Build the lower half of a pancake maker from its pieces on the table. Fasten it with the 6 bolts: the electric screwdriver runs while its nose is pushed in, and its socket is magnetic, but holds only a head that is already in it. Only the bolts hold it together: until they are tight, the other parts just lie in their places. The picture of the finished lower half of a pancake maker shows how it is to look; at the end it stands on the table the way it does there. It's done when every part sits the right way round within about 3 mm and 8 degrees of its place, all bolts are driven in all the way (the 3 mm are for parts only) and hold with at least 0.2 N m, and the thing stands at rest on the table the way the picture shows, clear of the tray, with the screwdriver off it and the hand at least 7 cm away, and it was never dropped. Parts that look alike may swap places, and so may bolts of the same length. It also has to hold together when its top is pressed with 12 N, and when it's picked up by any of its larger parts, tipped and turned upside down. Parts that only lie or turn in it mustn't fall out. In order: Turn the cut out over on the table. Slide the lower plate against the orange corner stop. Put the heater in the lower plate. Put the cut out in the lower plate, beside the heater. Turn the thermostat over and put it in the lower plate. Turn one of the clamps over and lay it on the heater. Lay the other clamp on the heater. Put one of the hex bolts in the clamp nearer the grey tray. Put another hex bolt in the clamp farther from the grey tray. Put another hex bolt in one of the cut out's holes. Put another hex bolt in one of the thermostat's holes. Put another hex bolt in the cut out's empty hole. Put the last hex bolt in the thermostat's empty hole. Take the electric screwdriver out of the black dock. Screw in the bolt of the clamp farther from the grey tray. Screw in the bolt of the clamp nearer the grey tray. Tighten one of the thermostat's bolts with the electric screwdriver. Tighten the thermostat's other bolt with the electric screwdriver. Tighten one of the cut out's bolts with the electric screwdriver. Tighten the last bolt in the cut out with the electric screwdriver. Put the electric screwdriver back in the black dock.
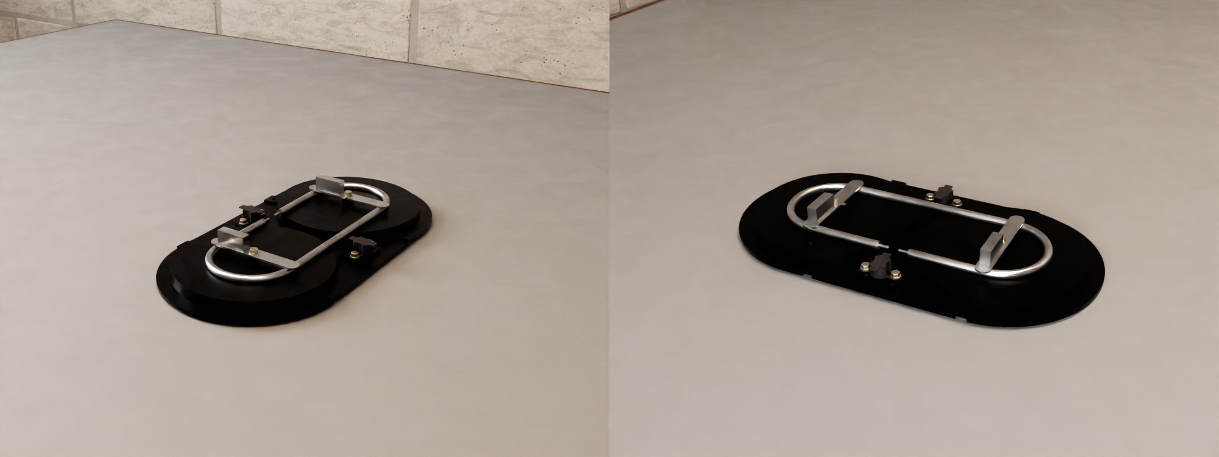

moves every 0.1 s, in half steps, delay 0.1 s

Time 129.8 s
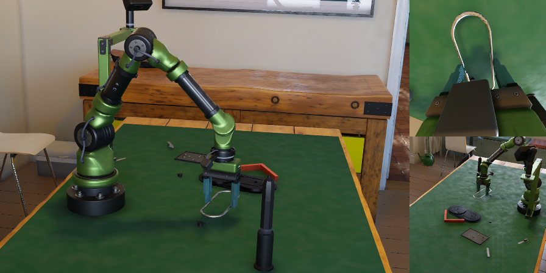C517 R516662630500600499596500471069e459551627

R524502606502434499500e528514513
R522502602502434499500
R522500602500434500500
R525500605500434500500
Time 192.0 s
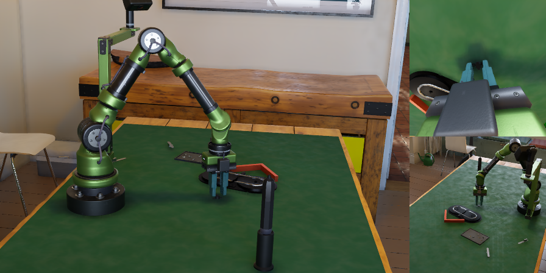C517 R514669661500600500406500465024e463552658

R498514501
hold
hold
hold
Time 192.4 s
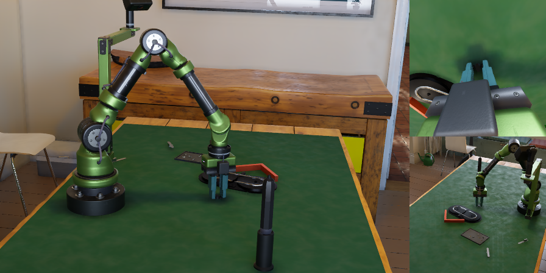C517 R514671661500600500406500465024e465553658

R500500500500500500484
hold
hold
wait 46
R500496500
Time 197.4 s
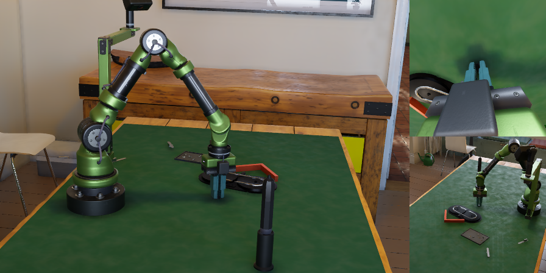C517 R514671661500600500406500465011e465553658

R501488502
R502474504
R503460505500504500500
R507454514500516500500
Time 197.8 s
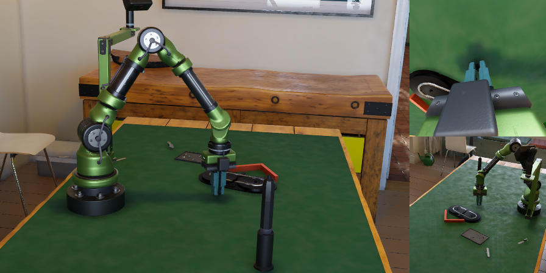C517 R514667662500600500406500466011e463552658

R514460529500534500500
R526472550500552500500
R537488569500568500500
R540502576500574500500
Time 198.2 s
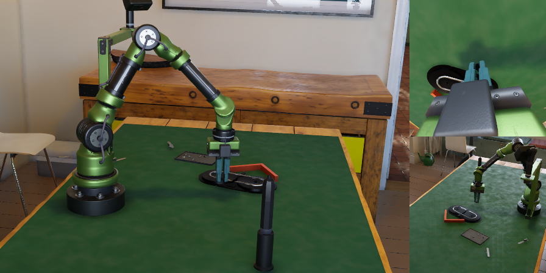C517 R518659670500600500400500495011e459551661

R536512572500570500500
R526520554502556499500
R515530533502534499500
R508534516501516497500
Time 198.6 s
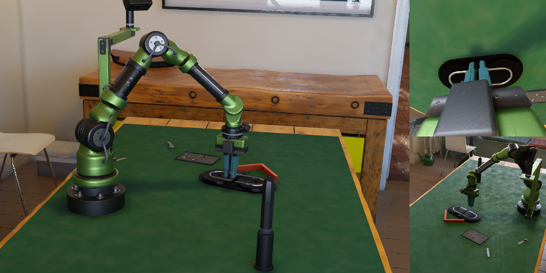C517 R525662683500600500408500539011e464557672

R503528505
R502518499500502500500
R502510499
hold
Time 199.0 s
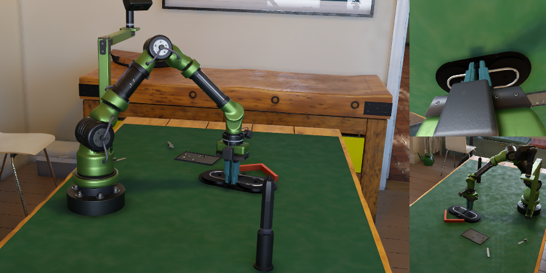C517 R526668684500600500410500544011e466560674

hold
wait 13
R497502499
hold
R500504500
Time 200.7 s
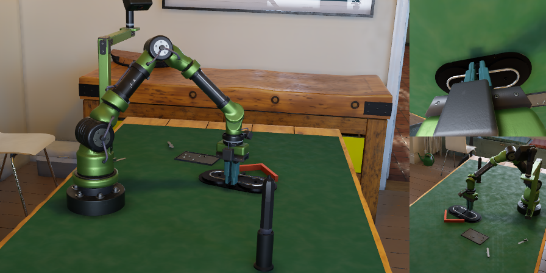C517 R525668684500600500410500544011e467560674

R500504500
R500504500
R500504500
hold
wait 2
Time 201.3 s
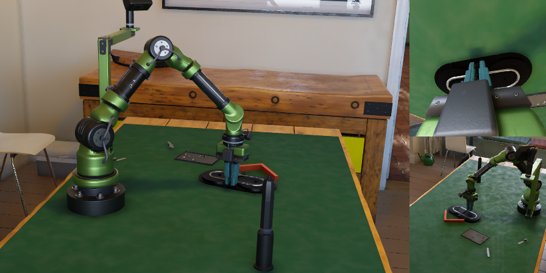C517 R525669684500600500410500544011e467561675

hold
hold
R500504500500500500515
R500504500500500500506
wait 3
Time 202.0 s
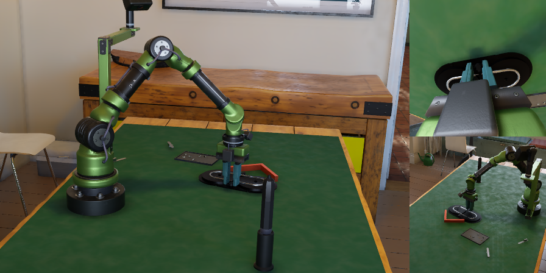C517 R526669684500600500410500544017e467561675

hold
hold
hold
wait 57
R500496500
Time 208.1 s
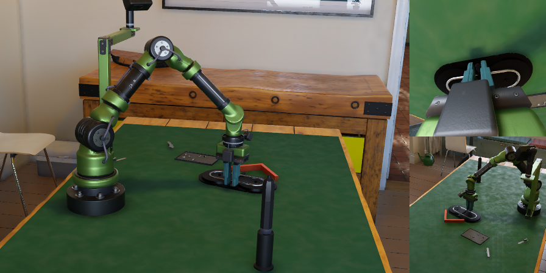C517 R525669684500600500410500544017e467561675

R500488500
R500476504500498500500
R498462510
R489460523500496500513
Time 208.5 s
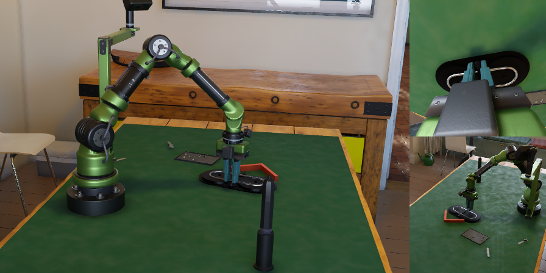C517 R525665685500600500410500543017e466560674

R476464542500490500500
R465478565500484500500
R459492581500482500500
R454500590500480500500e486498513
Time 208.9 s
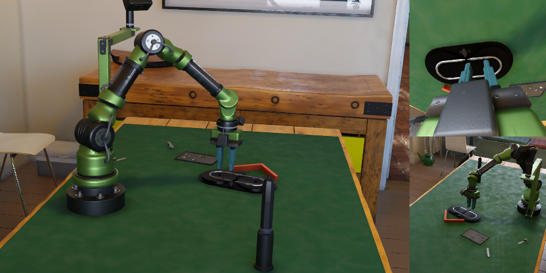C517 R520659695500600500406500535030e460556675

R451500594500478500500e493498503
R451498594500478500500e496500506
R449496593500480500500e500504509
R449498593500480500500e502508513
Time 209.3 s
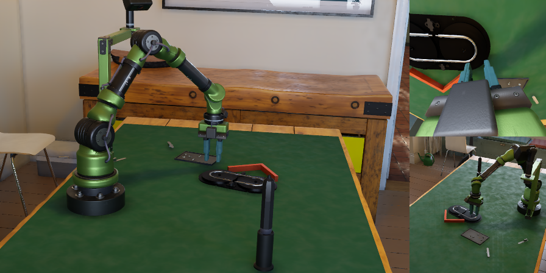C517 R509659715500600499402500520030e458556678

R452498596502478499500e507514519
R452500596501478502500e509520524
R452500591501478502500e514524524
R450502590500478500500e513526527
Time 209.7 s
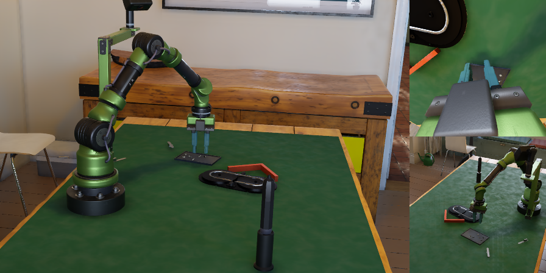C517 R499659735500600499400500504030e459559682

R447500589500480500500e514530529
R445500590500480500500e515536533
R447502589502478499500e517544536
R448504591502478499500e517552541
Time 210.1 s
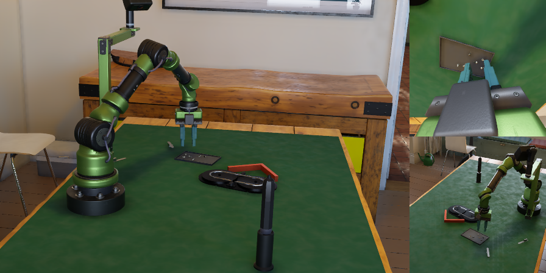C517 R487659754500600499401500489030e462566688

R450504592501480502500e512562549
R455508583501482502500e508566549
R463516566502484499500e504560540
R477520544502490499500
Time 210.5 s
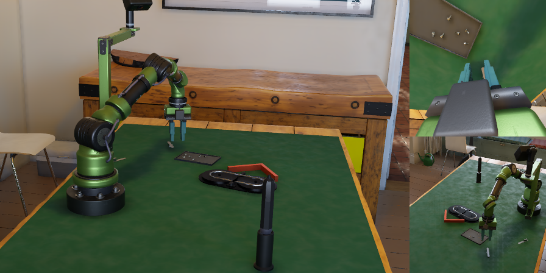C517 R477660772500600499403500474030e464579698

R487516524e503530516
R496510511500498500500
hold
hold
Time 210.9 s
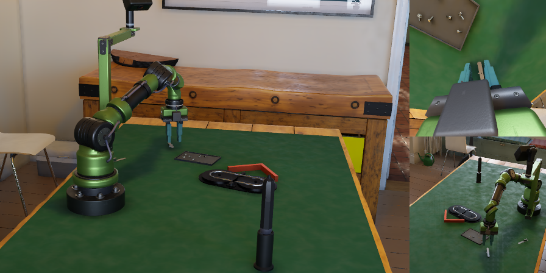C517 R474663777500600499404500471030e464586703

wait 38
R498500501502492499500e505502497
R497500504501484497540e509506496
R496500506501468493540
R494498510500452491540
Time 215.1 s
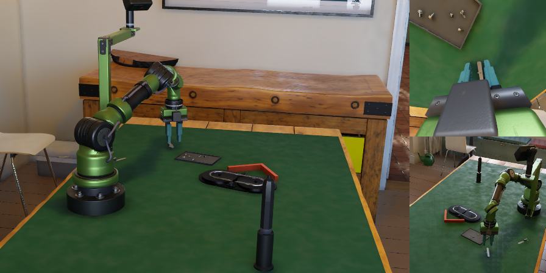C517 R474663777501600500406501465030e465587702

R493498512499438489540e501506502
R493500512498430486538
R493500512497428484500e497502504
R491498513497428484500e499506503
